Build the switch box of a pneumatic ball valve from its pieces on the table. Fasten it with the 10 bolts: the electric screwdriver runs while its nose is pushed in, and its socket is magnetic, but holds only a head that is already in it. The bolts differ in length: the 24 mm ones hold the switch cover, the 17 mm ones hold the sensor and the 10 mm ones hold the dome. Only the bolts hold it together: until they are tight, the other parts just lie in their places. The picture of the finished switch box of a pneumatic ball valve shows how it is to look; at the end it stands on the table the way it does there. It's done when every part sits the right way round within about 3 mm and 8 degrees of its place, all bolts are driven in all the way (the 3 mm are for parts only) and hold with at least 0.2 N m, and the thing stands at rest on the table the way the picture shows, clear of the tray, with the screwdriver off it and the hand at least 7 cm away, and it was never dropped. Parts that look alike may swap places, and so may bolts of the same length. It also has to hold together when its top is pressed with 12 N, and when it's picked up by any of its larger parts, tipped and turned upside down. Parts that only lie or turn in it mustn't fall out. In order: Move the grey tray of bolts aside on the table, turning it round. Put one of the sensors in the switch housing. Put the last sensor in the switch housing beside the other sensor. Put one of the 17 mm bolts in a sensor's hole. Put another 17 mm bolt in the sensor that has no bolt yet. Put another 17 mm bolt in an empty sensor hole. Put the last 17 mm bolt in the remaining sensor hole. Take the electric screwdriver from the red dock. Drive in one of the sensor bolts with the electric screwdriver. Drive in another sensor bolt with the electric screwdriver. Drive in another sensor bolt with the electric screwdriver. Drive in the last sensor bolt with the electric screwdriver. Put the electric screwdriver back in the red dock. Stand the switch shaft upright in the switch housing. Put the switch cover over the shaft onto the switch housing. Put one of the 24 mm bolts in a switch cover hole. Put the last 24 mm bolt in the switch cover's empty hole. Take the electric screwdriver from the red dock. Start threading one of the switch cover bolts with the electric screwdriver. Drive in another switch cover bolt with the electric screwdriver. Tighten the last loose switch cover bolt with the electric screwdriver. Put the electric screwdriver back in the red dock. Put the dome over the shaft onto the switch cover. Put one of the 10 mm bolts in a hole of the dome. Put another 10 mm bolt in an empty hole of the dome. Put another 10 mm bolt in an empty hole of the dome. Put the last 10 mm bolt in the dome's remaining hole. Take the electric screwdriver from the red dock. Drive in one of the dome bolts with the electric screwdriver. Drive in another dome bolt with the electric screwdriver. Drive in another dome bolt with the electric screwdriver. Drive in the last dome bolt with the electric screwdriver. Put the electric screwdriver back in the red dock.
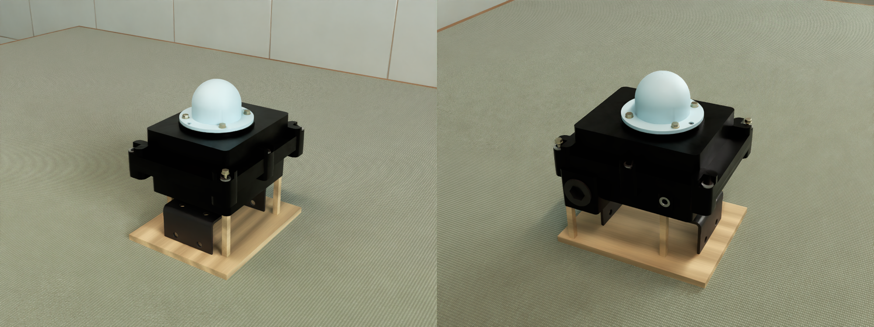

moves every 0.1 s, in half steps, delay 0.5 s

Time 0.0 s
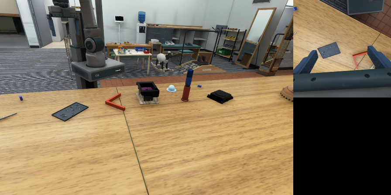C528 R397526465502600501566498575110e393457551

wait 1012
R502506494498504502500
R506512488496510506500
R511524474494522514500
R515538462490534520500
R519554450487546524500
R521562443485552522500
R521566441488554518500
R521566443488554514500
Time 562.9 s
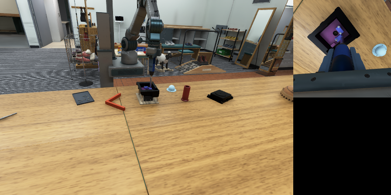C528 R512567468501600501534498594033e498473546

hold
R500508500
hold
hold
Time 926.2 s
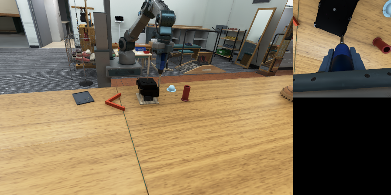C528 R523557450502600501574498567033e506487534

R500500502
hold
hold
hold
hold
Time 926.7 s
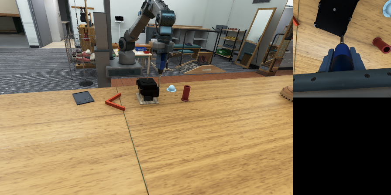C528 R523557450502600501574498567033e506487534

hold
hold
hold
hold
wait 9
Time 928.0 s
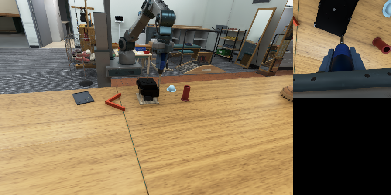C528 R523557450502600500574498567033e506487534

R502500500
hold
R500500500
R498500502
R496498504
hold
R500500504
R502500502
hold
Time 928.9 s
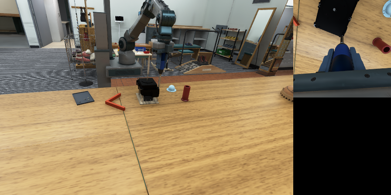C528 R523557450502600500574498567033e506487534

hold
hold
R500500498
R498498496
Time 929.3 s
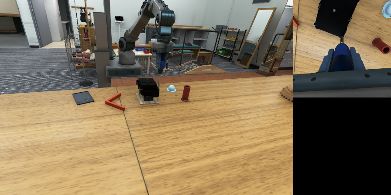C528 R523557450502600500574498567033e506486535

R498500496
hold
R498498502
hold
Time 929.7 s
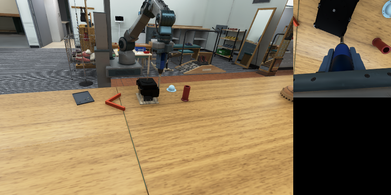C528 R523557450502600501574498567033e506486534

R498500502
hold
R502500502
R504500502
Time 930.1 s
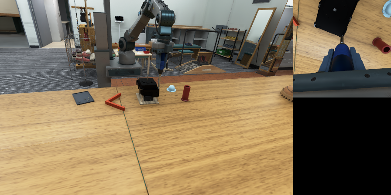C528 R523557450502600501574498567033e506487534

R506500502
R502500500
R498500500
hold
hold
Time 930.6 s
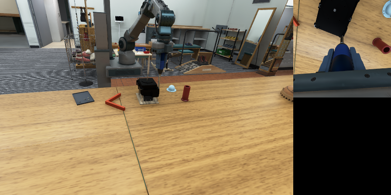C528 R523557450502600501574498567033e506486534

hold
hold
Re464488489
hold
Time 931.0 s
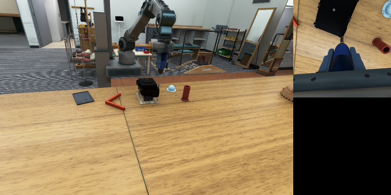C528 R523557450502600501574498567033e506486534

hold
hold
hold
hold
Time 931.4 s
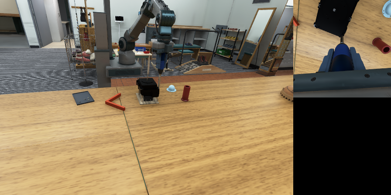C528 R523557450502600500574498567033e504486534

hold
hold
hold
hold
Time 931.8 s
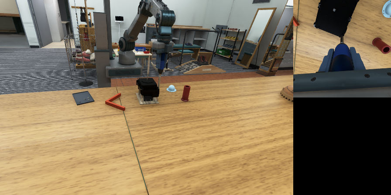C528 R523557450502600501574498567033e502485533

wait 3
R500502500
R500504500
R500506500
hold
R500506500
hold
R500506500
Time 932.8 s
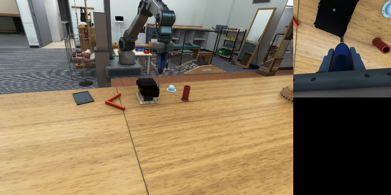C528 R523557450502600501574498567033e502485533

hold
R500508500
hold
R500506502
hold
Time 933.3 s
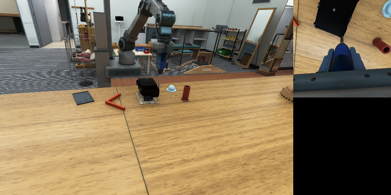C528 R523557450502600501574498567033e502485533

hold
hold
hold
R498506502
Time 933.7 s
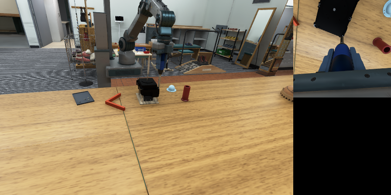C528 R523558450502600500574498567033e502485533

hold
R500508502
hold
R500506500
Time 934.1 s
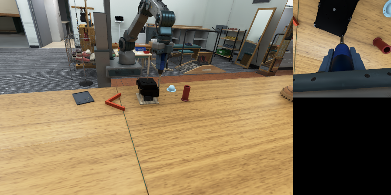C528 R523558450502600500574498567033e502485533

hold
R500502500
R500500502
R500500502
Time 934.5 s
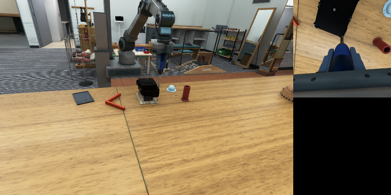C528 R523558450502600500574498567033e502485533

hold
hold
hold
hold
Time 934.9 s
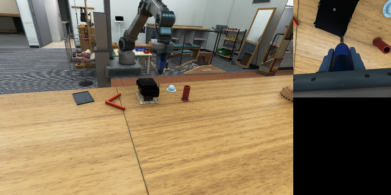C528 R523558450502600500574498567033e502485533

hold
hold
hold
hold
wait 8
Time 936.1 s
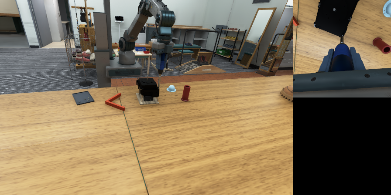C528 R523558450502600500574498567033e502485533

hold
hold
hold
hold
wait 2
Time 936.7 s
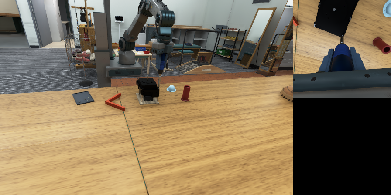C528 R523558450502600500574498567033e502485533

hold
hold
hold
hold
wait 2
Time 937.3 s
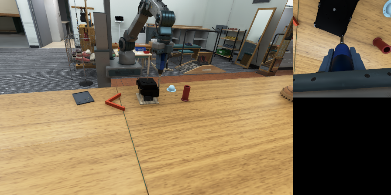C528 R523558450502600500574498567033e502485533

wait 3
R500498502
R500496502
R498486504
R494470506
R484452514
R472442519
R459442531
R449448543
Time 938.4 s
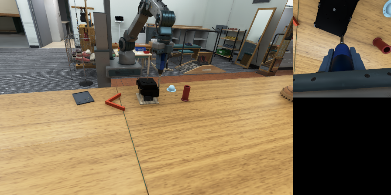C528 R523558450502600500574498567033e501485533

R441464553
R435480556
R431498558
R431514560
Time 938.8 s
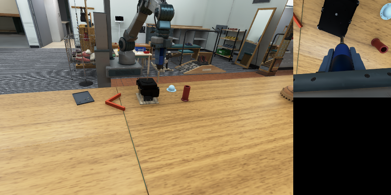C528 R519548453502600501574498567033e497479538

R439530553
R447540543
R461538529
R476528519
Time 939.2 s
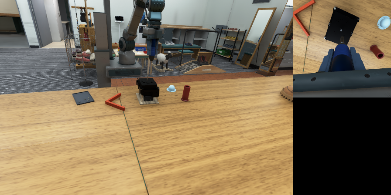C528 R505543465502600500574498567033e489469549

R490514510
hold
R500498500
hold
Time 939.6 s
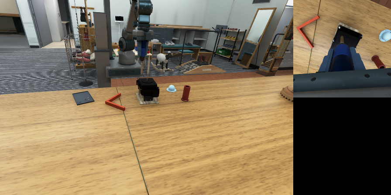C528 R495549473502600501574498567033e483465556

hold
hold
hold
hold
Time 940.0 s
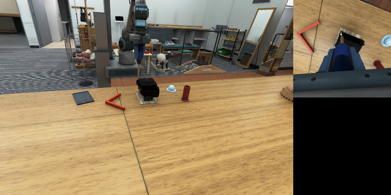C528 R493552475502600501574498567033e483465556

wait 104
R498498500
R496500502
R496504502
R496506502
R496508502
R494508504
R496508504
R498508502
R498508500
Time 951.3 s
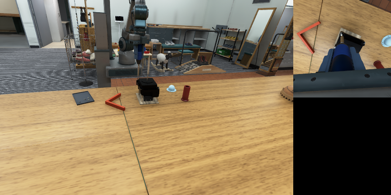C528 R492553475502600501574498567033e483465556

R498506500
R498504502
R500504502
R500504502
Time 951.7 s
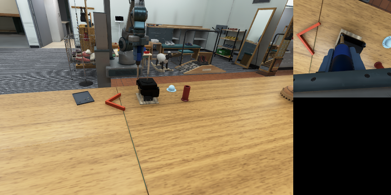C528 R491555476502600501574498567033e483465556

R498506502
R498508502
R498508502
R498508502
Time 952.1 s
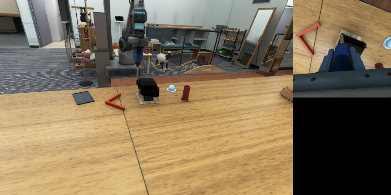C528 R491556476502600501574498567033e483465555

hold
hold
hold
R500502500
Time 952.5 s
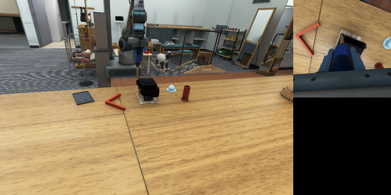C528 R491557476503600500574498567033e482465555

R500500500
R500500500
R500500500
R502500500
